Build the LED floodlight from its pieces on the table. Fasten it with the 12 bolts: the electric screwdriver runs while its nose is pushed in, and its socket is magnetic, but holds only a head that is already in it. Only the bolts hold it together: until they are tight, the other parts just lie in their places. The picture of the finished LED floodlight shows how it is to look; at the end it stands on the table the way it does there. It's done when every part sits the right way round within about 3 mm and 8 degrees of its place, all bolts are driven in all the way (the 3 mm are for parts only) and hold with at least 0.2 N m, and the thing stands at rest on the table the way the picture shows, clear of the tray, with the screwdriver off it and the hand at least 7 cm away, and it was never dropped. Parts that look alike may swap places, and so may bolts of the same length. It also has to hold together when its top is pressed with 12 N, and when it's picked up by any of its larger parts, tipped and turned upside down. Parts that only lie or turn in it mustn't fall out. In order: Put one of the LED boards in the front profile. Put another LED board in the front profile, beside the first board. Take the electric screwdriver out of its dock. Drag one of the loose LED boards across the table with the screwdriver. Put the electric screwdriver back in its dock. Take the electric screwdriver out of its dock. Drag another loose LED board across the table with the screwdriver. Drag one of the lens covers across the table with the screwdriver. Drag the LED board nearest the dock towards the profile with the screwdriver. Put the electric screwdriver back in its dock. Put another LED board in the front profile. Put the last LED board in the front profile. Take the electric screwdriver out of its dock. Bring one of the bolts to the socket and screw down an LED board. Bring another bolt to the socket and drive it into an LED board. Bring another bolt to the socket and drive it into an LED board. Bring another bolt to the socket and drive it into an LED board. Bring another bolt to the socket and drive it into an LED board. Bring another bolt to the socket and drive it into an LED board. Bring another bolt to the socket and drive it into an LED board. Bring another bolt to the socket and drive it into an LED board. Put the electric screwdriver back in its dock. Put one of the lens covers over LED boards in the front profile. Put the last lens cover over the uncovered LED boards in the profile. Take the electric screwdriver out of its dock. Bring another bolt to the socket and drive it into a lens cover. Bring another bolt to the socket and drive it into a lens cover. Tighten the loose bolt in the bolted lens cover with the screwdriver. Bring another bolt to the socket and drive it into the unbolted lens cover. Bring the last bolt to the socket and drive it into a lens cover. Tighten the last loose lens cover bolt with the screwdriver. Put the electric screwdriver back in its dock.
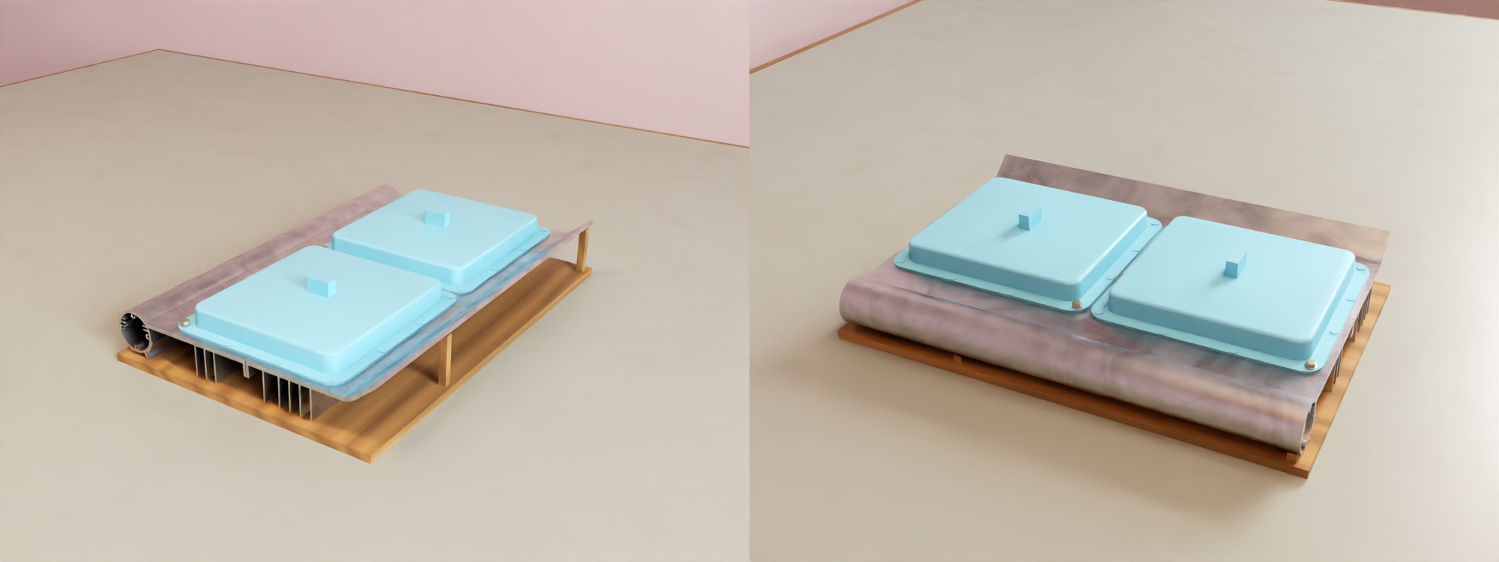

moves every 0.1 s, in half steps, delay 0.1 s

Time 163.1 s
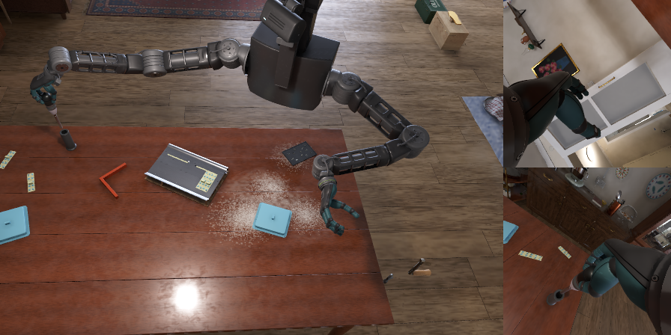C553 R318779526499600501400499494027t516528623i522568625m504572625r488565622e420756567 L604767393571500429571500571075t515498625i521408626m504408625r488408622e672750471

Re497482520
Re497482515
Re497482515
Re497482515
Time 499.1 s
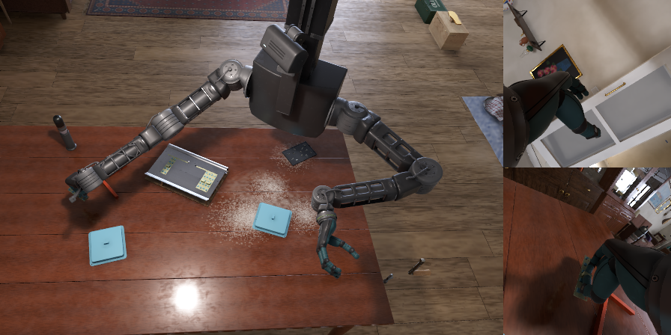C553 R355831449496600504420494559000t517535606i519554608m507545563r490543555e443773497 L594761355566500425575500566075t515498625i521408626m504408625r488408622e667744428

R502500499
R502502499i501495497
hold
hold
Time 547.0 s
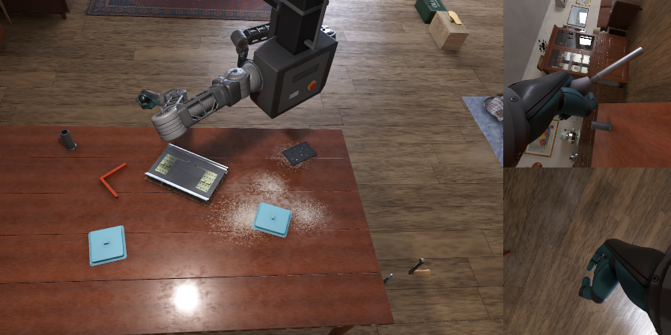C553 R528830658575566502439569539007t518531606i518563607m507543574r490540566e588769685 L402814559428565473560538430000t536440604i520466572m506467571r491470566e448747475

R438506479535558540500 L585528547520510491500
R438504479533558544500 L583528548521510493500
R438500481530558547500 L581528549521510493500m500488486
R436496487529556550500 L579526548520508491500
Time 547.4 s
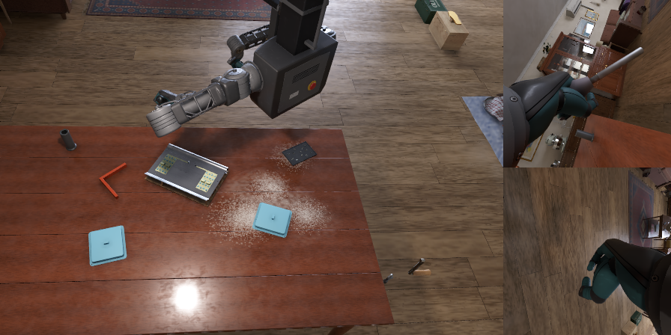C553 R516832654555583494447541574007t518531606i518563607m507543574r490540566e582772682 L418820568430570487558545432000t536440604i520466572m506467571r491470566e443750481

R438494490524552553500e474518482 L565518540517506493500
R442492490521548555500 L546512530512506496500
R455492493516538546500 L525508516507504496500
R467494493510528535500
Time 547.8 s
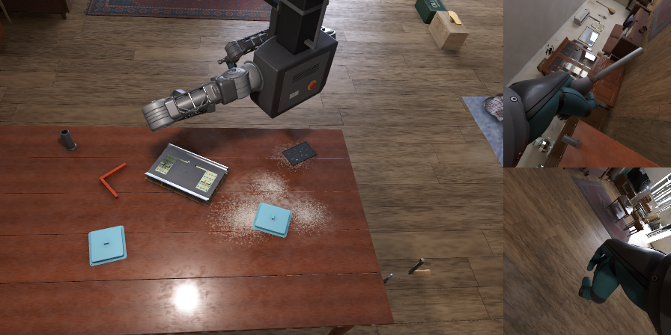C553 R501831651517599496472508596007t518531606i518563607m507543574r490540566e577776678 L432824578432574500556551435000t536440604i520466572m505467571r491470566e436756493

R480496497506516519500
hold
R498500501501500502500
Li501489486
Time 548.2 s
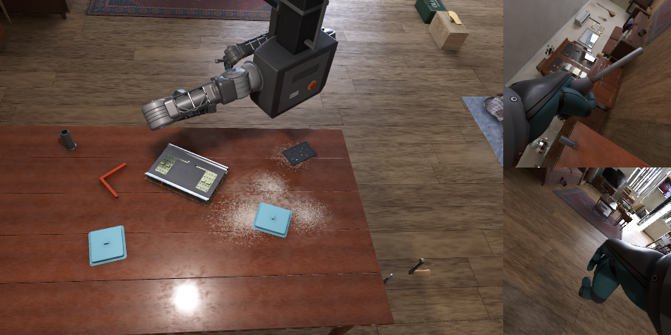C553 R496830651500600500484500599007t518531606i518563607m507543574r490540566e575779677 L433825578433574502556552435000t536440604i520466572m505467571r491470566e436757493

R500500500
hold
Lm501488486
B500500501
B500500504
B501500508
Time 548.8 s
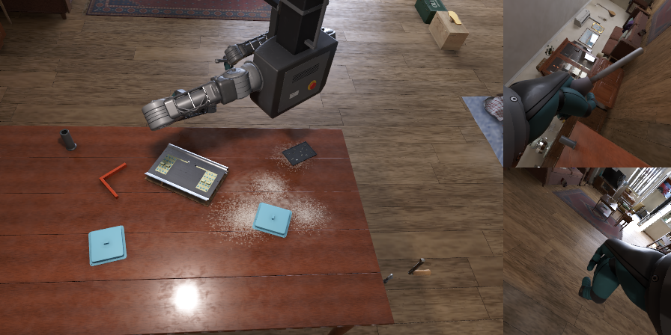C553 R496830651500600500484500599007t518531606i518563607m507543574r490540566e575779677 L433825578433574501556552435000t536440604i519466572m506467571r491470566e436757493

Li502489487 B501500513
B501499518
B501499522
B501499525
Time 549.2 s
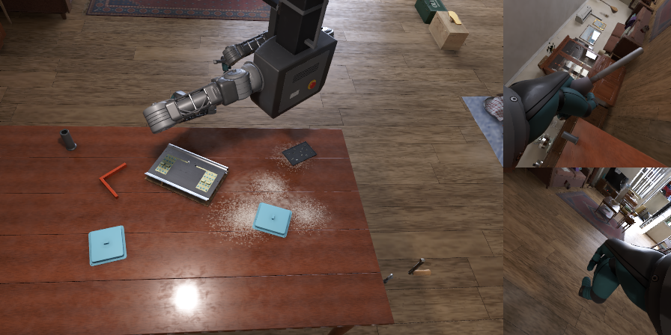C553 R492830649500600500480500598007t518531606i518563607m507543574r490540566e571779677 L432825574433574499558552437000t536440604i519466572m506467571r491470566e439757489

B501499529
B502499534
B503498538
B503497542
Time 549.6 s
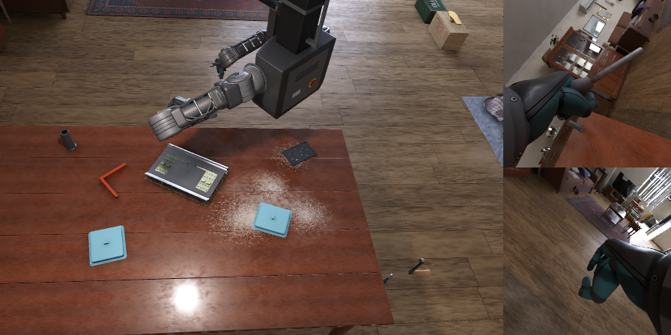C553 R484830642500600500470500596007t518531606i518563607m507543574r490540566e557779679 L432825561434574492564552443000t536440604i519466572m506467571r491470566e448757476

B503497545
B503496549
B504495552
B505495556
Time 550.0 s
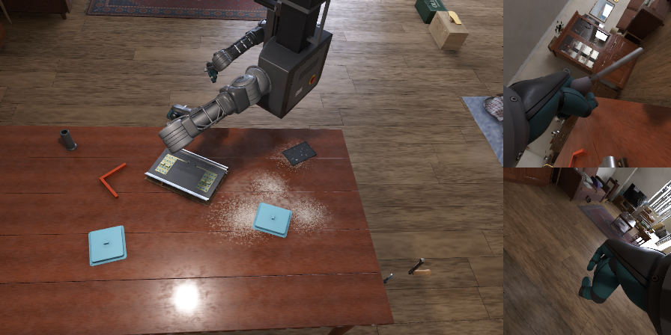C553 R474830632500600500457500590007t518531606i518563607m507543574r490540566e541779679 L433825545435574483572552453000t536440604i519466572m506467571r491470566e462757463

B505493559
B505492562
B506491565
B506490568
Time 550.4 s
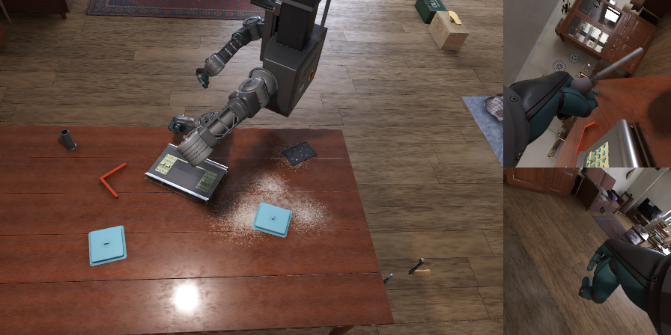C553 R463830619500600500442500581007t518531606i518563607m507543574r490540566e520779677 L439825526439574472579552467000t536440604i519466572m506467571r491470566e482757450

B506488571
B506487574
B506485576
Lm500488487 B505483578
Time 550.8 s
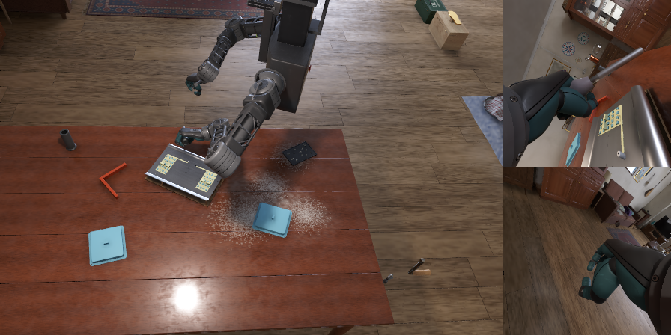C553 R454830602500600500426500567007t518531606i518563607m507543574r490540566e497779671 L450825506447574459584552484000t536440604i519466572m506467571r491470566e510757442

B504482579
B503481581
B503480583
Lm500488486 B502478585
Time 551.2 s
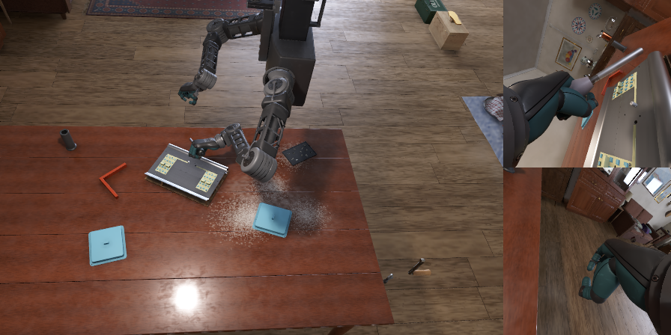C553 R450830586500600500413500550007t518531606i518563607m507543574r490540566e480779664 L466825492456574449586552502000t536439604i519466573m505466571r491470565e534757441

B500477586
Lr500487486 B498477586
B497477587
Lr499487486 B495476588
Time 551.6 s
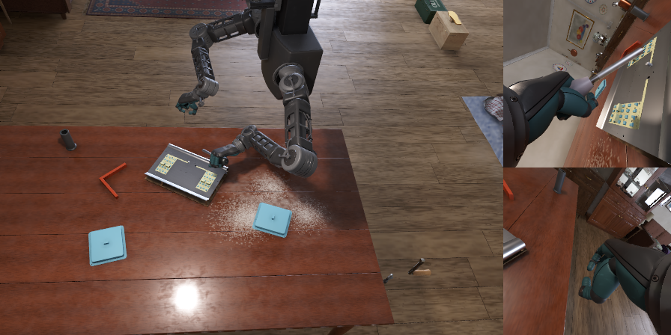C553 R452830565500600500403500523007t518531606i518563607m507543574r490540566e457779646 L495825479473574439581552527000t536439604i519465573m505466571r492470565e580757452

B493476588
B492476588
Li501490486 B491477588
Lm501488485 B489478588
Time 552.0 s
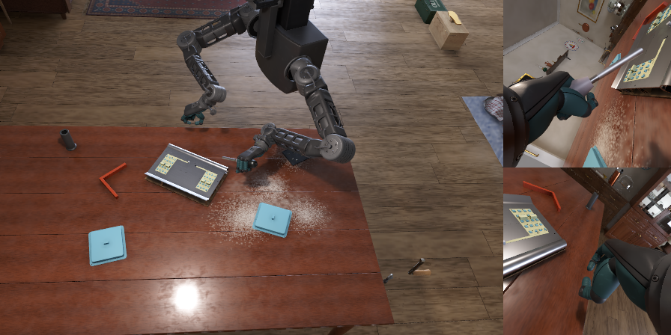C553 R461830550500600500400500500007t518531606i518563607m507543574r490540566e448779633 L523825477488574434573552545000t536439604i519465573m505466572r491470566e607757466

B487479588
Li502490486 B486480587
B486481585
B485483584
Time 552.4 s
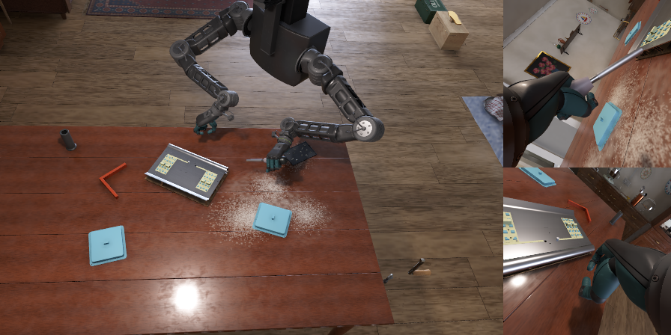C553 R480830536500600500404500471007t518531606i518563607m507543574r490540566e443779608 L560825483508574434557552564000t536439604i519465573m506466571r491470566e647757502

B485485583
Lr499487487 B485486582
B484488580
B484490578
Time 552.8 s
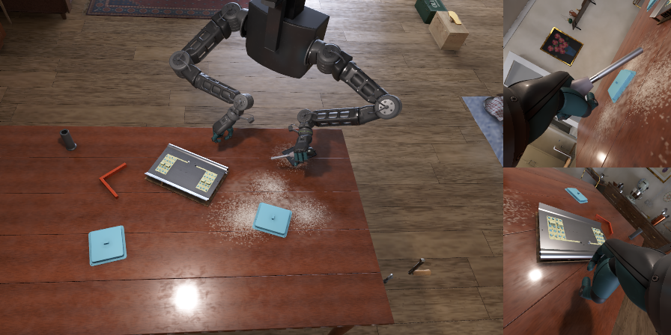C553 R498830528500600500413500450007t518531606i518563607m507543574r490540566e446779594 L588825495522574437541552575000t536439604i520465573m506466571r491470566e666757527

Lm500489485 B485491576
B486493574
B487494571
B488495568
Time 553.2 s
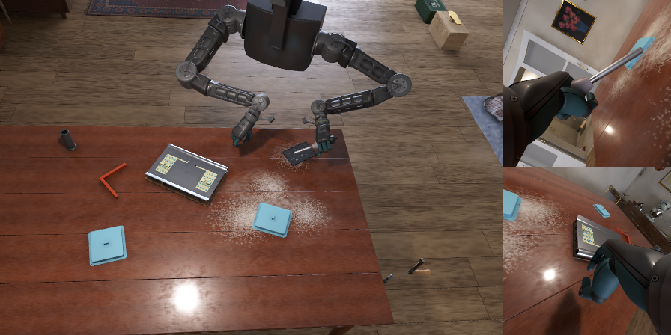C553 R521830525500600500427500432007t518531606i518563607m507543574r490540566e455779577 L616825513536574443523552582000t536439604i520465573m505466571r491470566e685757562

Li502490485 B489497566
B490497563
B490498560
B491499556
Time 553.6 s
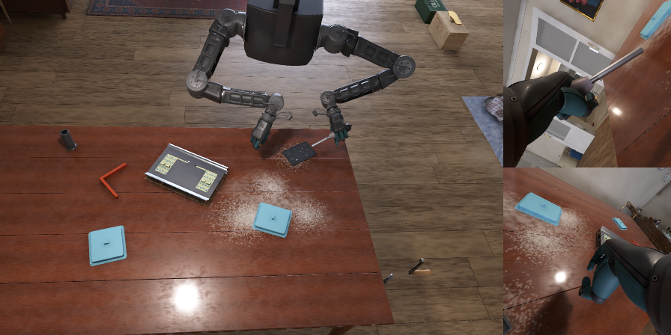C553 R544830524500600500444500417007t518531606i518563607m507543574r490540566e471779559 L640825534547574453504552586000t536439604i520466572m505466571r491470566e697757601

B493499553
Li501490485 B494499549
Lr498487487 B494500546
B495500542
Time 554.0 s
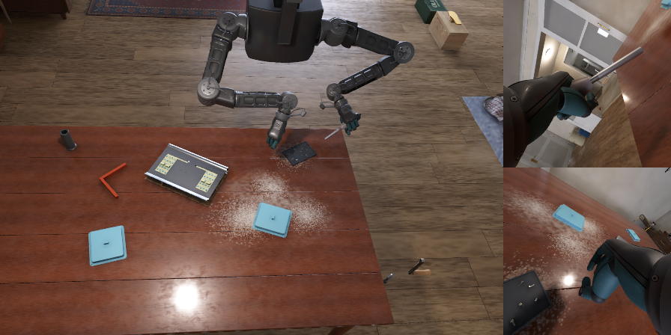C553 R560830527500600500456500410007t518531606i518563607m507543574r490540566e480779552 L653825549553574460493552585000t536439604i520466572m505466571r491470566e700757620

B496500538
B497500534
Lr499487487 B497500530
B497501526
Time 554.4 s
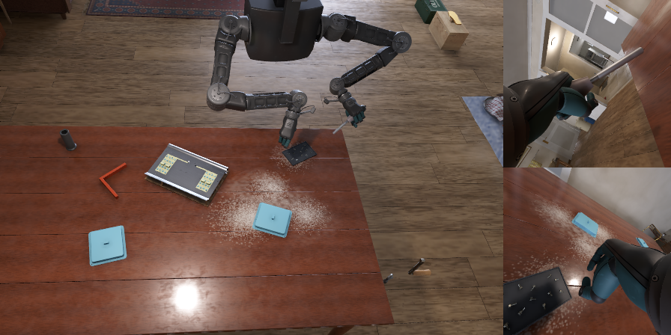C553 R572830529500600500466500406007t518531606i518563607m507543574r490540566e490779545 L662825563558574466483552584000t536439604i519466572m505466571r491470566e701757638

B498501522
B499500518
Li502490485 B499500514
B499500509
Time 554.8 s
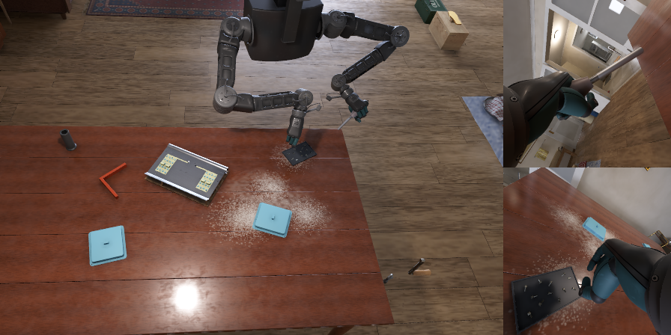C553 R581830532500600500473500404007t518531606i518563607m507543574r490540566e498779541 L668825572560574471476552582000t536439604i519466572m505466571r491470566e700757651

B500500504
Lm501489484
hold
hold
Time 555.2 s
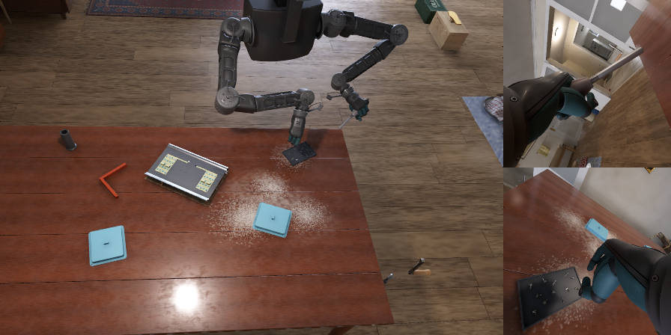C553 R582830532500600500475500403007t518531606i518563607m507543574r490540566e498779541 L669825573560574471475552582000t536439604i519466572m506466571r491470566e700757652

hold
Lr500487487
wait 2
Lr499487487
hold
Lm500488485
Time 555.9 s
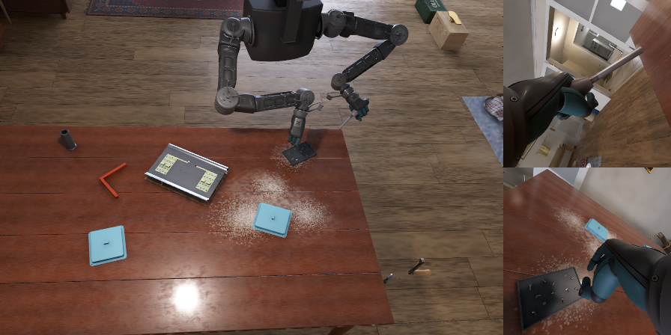C553 R582830532500600500475500403007t518531606i518563607m507543574r490540566e498779541 L669825573560574471475552582000t536439604i519466572m506466571r491470566e700757652

L500500500500500500500
hold
B500500503
B501500514
Li502490486 B502499527
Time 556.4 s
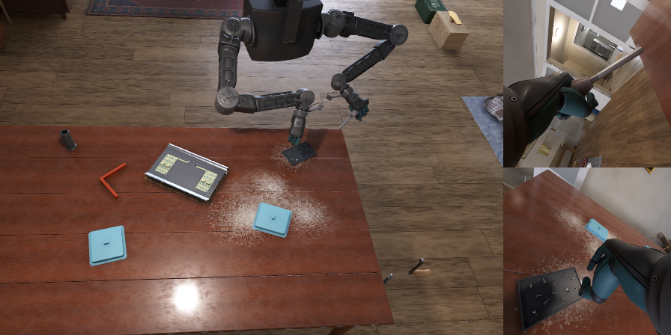C553 R583830532500600500476500403007t518531606i518563607m507543574r490540566e500779540 L670825574561574472474552582000t536439604i519466572m505466571r491470566e700757654

Lr498487487 B502499531
B501500521
hold
hold
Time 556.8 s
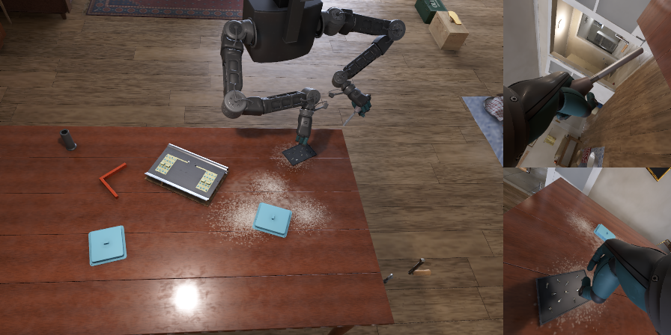C553 R591830534500600500482500402007t518531606i518563607m507543574r490540566e506779536 L674825581563574476469552580000t536439604i520466572m505466571r491470566e699757662

hold
hold
Lr499487487
hold
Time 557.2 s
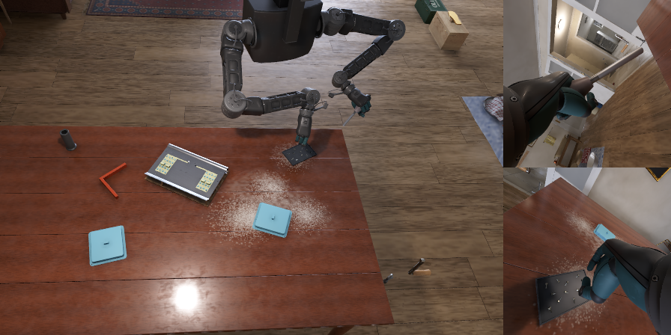C553 R590830534500600500482500402007t518531606i518563607m507543574r490540566e506779536 L674825581563574476469552580000t536439604i520466572m505466571r491470566e699757662

hold
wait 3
L500500500500500500500
hold
hold
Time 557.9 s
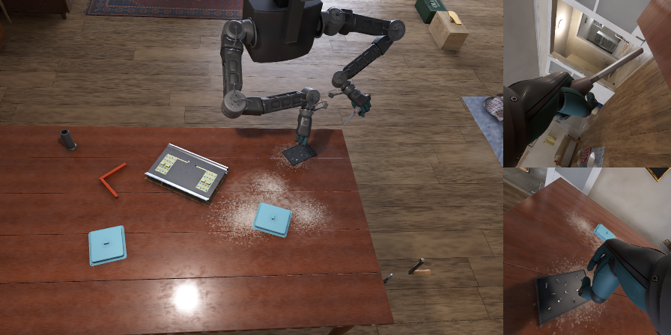C553 R590830534500600500482500402007t518531606i518563607m507543574r490540566e506779536 L674825581563574476470552580000t536439604i520466572m506466571r491470566e699757662

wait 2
Lm501488486
hold
R494500497500498500500t500501500i500499500
R475502488500492500500t500503499i500497499m500500499r500500498
R452504478498484501500t500504499i500496499m500500497r500500497
R427506474500476500500t500504499m500500497r500500497
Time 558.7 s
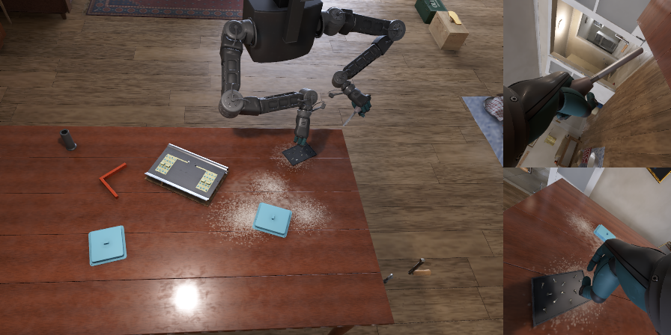C553 R585831531500600499488499401004t518534605i518561607m507543572r490540564e499778535 L674825581563574476470552580000t536439604i520466572m506466571r491470566e699757662

R422508474500474500500t500503499i500497499m500500497r500500497e394472501
R441516484500480500500t500502499i500498499m500500497r500500497
R469518494502488499500t500502499i500498499m500500497r500500497
R490512499t500497502i500502502m499500505r500500505 Lm500489485
